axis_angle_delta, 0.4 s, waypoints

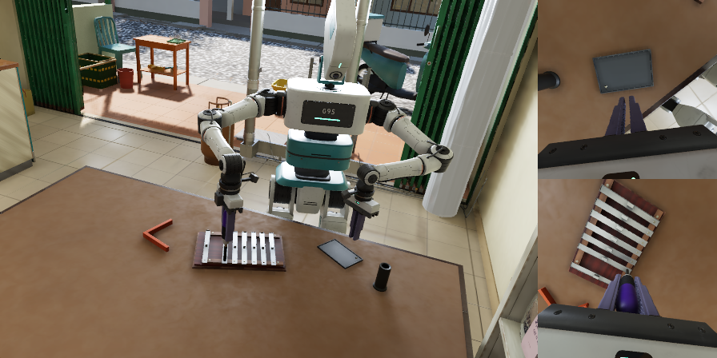R 569 -336 893, 1 -1 -100, 91 41 0, 30. L 412 129 824, 0 0 -100, -79 -61 0, 10. Base. Camera 1704 -251 1703, -89 3 -46, -2 100 9

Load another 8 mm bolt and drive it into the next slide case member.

right position: -0.2 0.0 -0.8; rotation: 0.83 -0.08 0.55 0.3; gripper: 2.1
left position: -0.1 0.1 0.0; gripper: 1.1
base: 0.0 0.0 0.0
